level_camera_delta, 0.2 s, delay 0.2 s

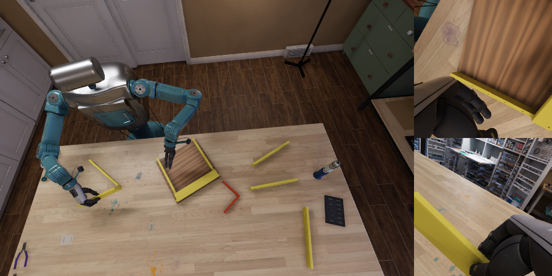R -651 1019 180, 35 93 9, 28 -1 -96, 5, tips 15 37 124, 20 58 125, 4 58 125. L -266 988 335, -9 45 -89, 43 -79 -44, 18, tips 16 -33 123, 21 -64 125, 4 -67 124. Base. Camera 1157, -5 89 45, 100 6 0

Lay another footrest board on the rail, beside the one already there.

R503480516514492470495t502518494i500488495m500494497 L433481502506513529510t500507501i500496501m500499501 B500500500
